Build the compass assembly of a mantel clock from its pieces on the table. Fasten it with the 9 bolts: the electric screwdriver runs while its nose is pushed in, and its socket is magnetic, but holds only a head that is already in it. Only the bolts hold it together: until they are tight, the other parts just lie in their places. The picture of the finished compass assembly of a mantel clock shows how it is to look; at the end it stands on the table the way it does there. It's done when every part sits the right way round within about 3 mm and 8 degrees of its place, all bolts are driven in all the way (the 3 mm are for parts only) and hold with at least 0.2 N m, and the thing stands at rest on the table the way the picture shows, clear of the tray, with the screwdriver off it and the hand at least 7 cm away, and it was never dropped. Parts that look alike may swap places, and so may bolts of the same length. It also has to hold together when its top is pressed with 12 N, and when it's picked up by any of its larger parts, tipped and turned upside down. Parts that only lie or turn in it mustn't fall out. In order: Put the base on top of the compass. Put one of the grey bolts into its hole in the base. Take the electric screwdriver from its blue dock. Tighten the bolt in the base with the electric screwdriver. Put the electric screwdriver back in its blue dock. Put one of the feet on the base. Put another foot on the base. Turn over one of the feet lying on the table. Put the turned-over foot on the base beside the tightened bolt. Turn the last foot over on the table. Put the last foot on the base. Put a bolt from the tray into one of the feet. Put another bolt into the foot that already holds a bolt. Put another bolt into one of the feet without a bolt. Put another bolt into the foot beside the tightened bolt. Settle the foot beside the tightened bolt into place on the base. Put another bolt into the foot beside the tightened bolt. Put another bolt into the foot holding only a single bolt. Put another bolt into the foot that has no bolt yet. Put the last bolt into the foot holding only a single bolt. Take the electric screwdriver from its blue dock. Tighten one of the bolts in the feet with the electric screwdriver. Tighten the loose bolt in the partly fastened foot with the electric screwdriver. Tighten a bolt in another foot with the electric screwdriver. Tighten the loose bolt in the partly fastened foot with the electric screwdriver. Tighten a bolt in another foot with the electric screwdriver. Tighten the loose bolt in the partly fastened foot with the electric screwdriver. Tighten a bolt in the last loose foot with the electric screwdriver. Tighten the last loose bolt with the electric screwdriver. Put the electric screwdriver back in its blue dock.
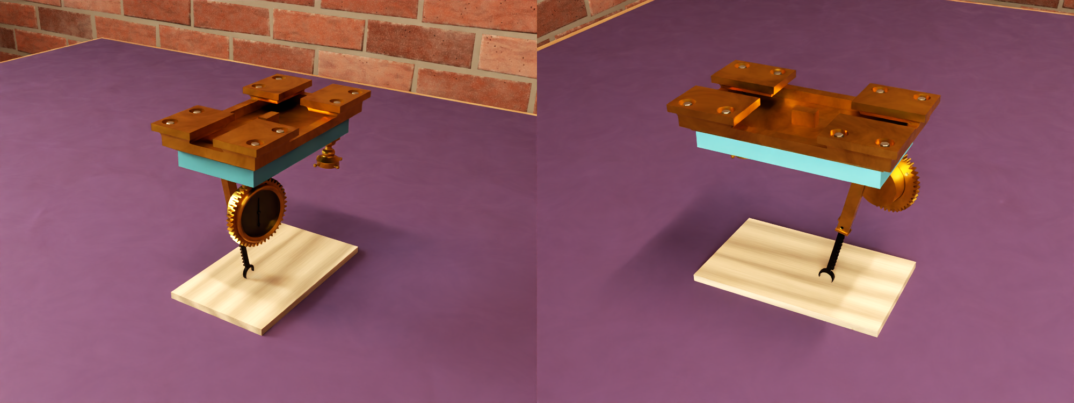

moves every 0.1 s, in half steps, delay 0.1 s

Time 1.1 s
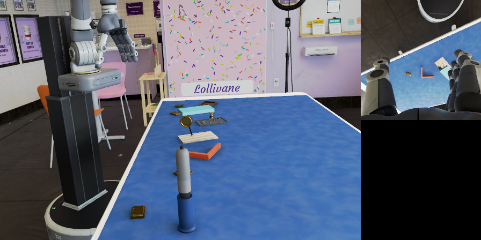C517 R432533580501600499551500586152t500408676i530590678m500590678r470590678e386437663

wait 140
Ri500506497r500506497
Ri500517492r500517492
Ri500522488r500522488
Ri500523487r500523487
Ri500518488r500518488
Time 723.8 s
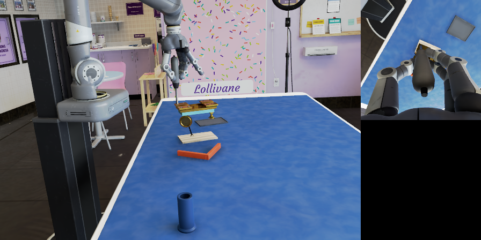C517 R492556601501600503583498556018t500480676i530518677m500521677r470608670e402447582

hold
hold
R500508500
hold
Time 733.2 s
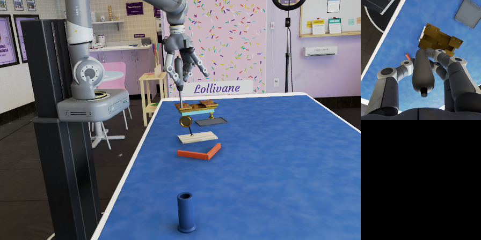C517 R496555582502600503583497556017t500480676i530518677m500521677r470608670e404447582

hold
hold
hold
R498506499
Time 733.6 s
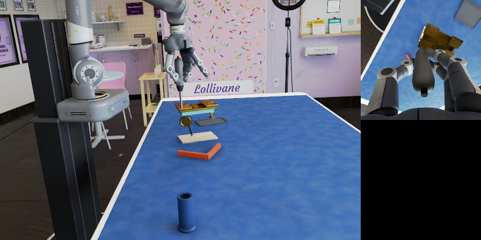C517 R496555582502600502583497556017t500480676i530518677m500521677r470608670e404447582

hold
hold
hold
R500506500
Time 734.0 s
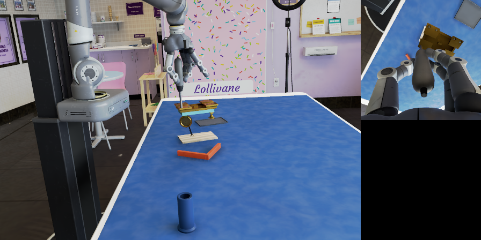C517 R496555582502600503583497556017t500480676i530518677m500521677r470608670e404447582

hold
hold
R500506500
hold
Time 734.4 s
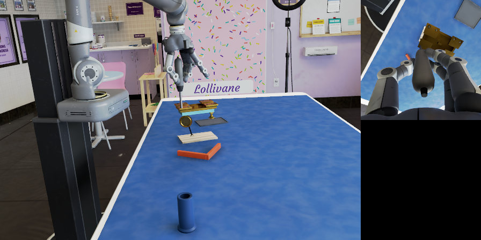C517 R496555582502600503583497556017t500480676i530518677m500521677r470608670e404447582

R500508500
hold
hold
hold
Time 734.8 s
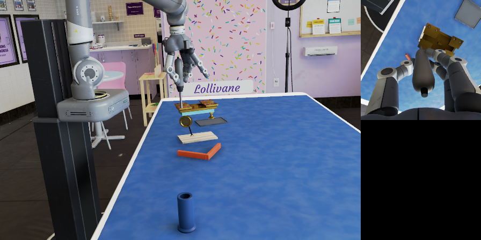C517 R496556582502600503583497556017t500480676i530518677m500521677r470608670e405447582

hold
hold
hold
hold
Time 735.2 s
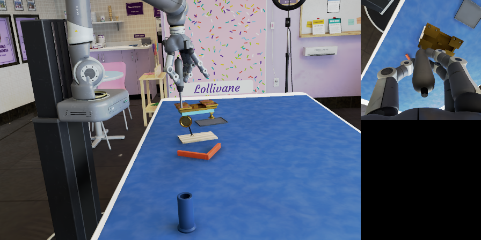C517 R496556582502600503583497556017t500480676i530518677m500521677r470608670e405447582

R499508502
hold
hold
hold
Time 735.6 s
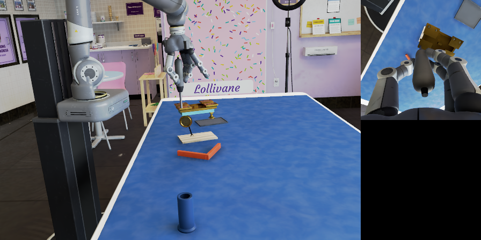C517 R496556582502600502583497556017t500480676i530518677m500521677r470608670e405447582

hold
hold
hold
hold
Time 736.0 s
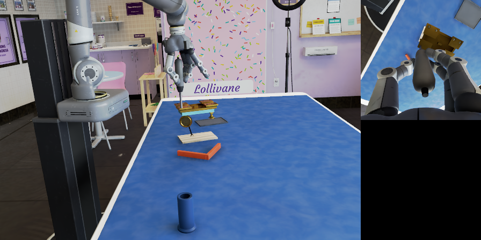C517 R496556582502600502583497556017t500480675i530518677m500521677r470608670e405447582

hold
R498506499
R499506497
hold
